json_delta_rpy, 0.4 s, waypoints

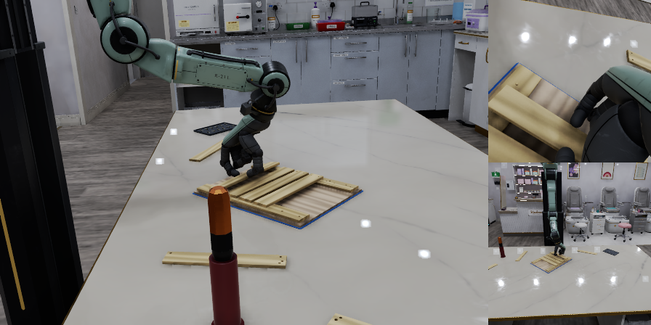R 403 62 20, 10 -21 -97, -71 67 -21, 18, tips 23 30 130, 23 80 130, 8 55 76, -13 52 67. Base. Camera 398 -1089 445, 0 95 -32, 100 -2 -5

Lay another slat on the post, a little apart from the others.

{"arm": {"position": {"x": 0.0, "y": 0.0, "z": -5.9}, "grip": 0.02, "thumb": {"thumb_x": 0.4, "thumb_y": 6.8, "thumb_z": -2.8}, "index": {"index_x": 1.2, "index_y": -6.3, "index_z": -2.3}, "middle": {"middle_x": 0.0, "middle_y": 0.0, "middle_z": -0.1}, "ring": {"ring_x": 0.0, "ring_y": 0.0, "ring_z": -0.1}}}
